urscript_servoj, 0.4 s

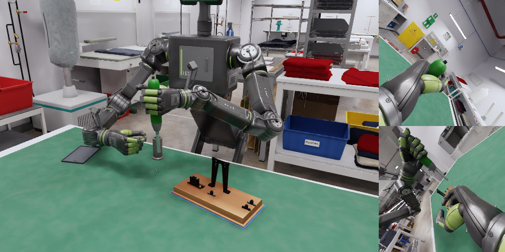R joints 38 21 -39 63 129 -74 -3, 464 -9 147, -67 74 2, 74 67 0, 3, tips 17 34 106, 18 61 108, 6 43 75, -10 40 66, -21 39 59. L joints 40 29 -41 110 -7 -34 136, 594 41 339, 49 -87 6, -86 -49 -12, 0, tips 35 -63 103, 20 -36 70, 6 -35 69, -9 -31 65, -21 -30 63. Torso joints 390. Base. Camera 1270 567 562, -83 -42 -36, -46 89 1
servoj([0.6696, 0.3585, -0.6773, 1.1045, 2.2513, -1.2911, -0.0465]) # right
rq_move(246) # right
set_thumb([0.017, 0.034, 0.106]) # right
set_index([0.018, 0.061, 0.108]) # right
set_middle([0.006, 0.043, 0.075]) # right
set_ring([-0.010, 0.040, 0.066]) # right
set_little([-0.021, 0.039, 0.059]) # right
servoj([0.6912, 0.4993, -0.7118, 1.9204, -0.1257, -0.5894, 2.3729]) # left
rq_move(255) # left
set_thumb([0.035, -0.063, 0.103]) # left
set_index([0.020, -0.036, 0.070]) # left
set_middle([0.006, -0.035, 0.069]) # left
set_ring([-0.009, -0.031, 0.065]) # left
set_little([-0.021, -0.030, 0.063]) # left
set_torso([0.390])
set_base([0.000, 0.000, 0.0000])

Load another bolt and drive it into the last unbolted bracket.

servoj([0.7134, 0.4973, -0.7914, 1.3617, 2.0601, -1.0756, 0.0945]) # right
rq_move(247) # right
set_thumb([0.017, 0.034, 0.107]) # right
set_index([0.018, 0.060, 0.108]) # right
servoj([0.7012, 0.5045, -0.7178, 1.9237, -0.1147, -0.6000, 2.3682]) # left
set_thumb([0.034, -0.066, 0.101]) # left
set_index([0.020, -0.044, 0.055]) # left
set_middle([0.005, -0.047, 0.058]) # left
set_ring([-0.010, -0.043, 0.053]) # left
set_little([-0.021, -0.039, 0.048]) # left
set_torso([0.389])
set_base([0.000, 0.000, -0.0001])
